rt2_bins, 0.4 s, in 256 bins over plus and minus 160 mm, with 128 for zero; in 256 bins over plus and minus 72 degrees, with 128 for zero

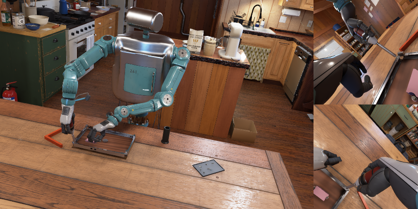R 617 -239 148, -37 -2 -93, 93 -2 -37, 25, tips 15 25 124, 24 65 125, 7 64 125. L 599 -122 75, 36 -21 -91, -78 47 -42, 2, tips 18 -34 106, 18 -60 108, 6 -43 74. Base. Camera 1722 295 911, -89 -9 -44, -16 98 12

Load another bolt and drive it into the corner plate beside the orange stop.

0 129 128 128 128 128 128 228 128 128 128 128 128 128 128 128 128 128 128 128 128 128 128 249 128 128 128 128 128 128 128 128 128 128 128 128
